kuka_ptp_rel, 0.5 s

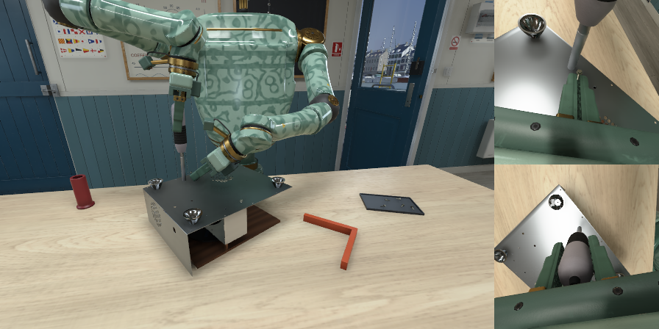R joints 112 44 -111 126 -123 105 -48, 386 -213 255, 3 -19 -98, -100 -9 -2, 31. L joints 54 -1 -69 67 112 -73 133, 393 -179 121, -33 -73 -60, -91 41 0, 2. Torso joints 351. Base. Camera 980 -120 364, -93 13 -35, 14 99 -1

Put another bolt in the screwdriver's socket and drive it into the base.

R: PTP_REL {A1 -0.50, A2 3.60, A3 0.71, A4 0.25, A5 1.14, A6 -2.13, A7 -2.22}
R: GRIP(21.3)
L: PTP_REL {A1 0.02, A2 -0.14, A3 0.00, A4 -0.23, A5 0.02, A6 -0.02, A7 -0.07}
L: GRIP(0.0)
